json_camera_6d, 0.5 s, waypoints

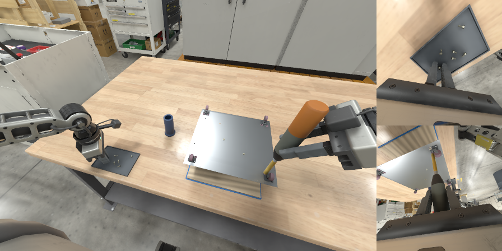R 210 43 325, -62 31 72, -40 66 -64, 34. L -307 122 566, 0 69 72, 39 66 -64, 11. Base. Head 16 46. Camera 507, 0 -70 -72
{"right": {"position": [0.210, 0.043, 0.325], "rotation": [0.674, 0.680, 0.288, -0.396, 0.662, -0.636], "gripper": 0.034}, "left": {"position": [-0.307, 0.122, 0.566], "rotation": [0.922, -0.277, 0.270, 0.387, 0.664, -0.640], "gripper": 0.011}, "base": [0.000, 0.000, 0.000], "head": [0.273, 0.801]}

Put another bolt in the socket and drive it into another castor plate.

{"right": {"position": [0.210, 0.042, 0.324], "rotation": [0.674, 0.681, 0.288, -0.396, 0.661, -0.637], "gripper": 0.000}, "left": {"position": [-0.320, 0.126, 0.562], "rotation": [0.922, -0.279, 0.270, 0.388, 0.665, -0.639], "gripper": 0.011}, "base": [0.000, 0.000, 0.000], "head": [0.275, 0.801]}
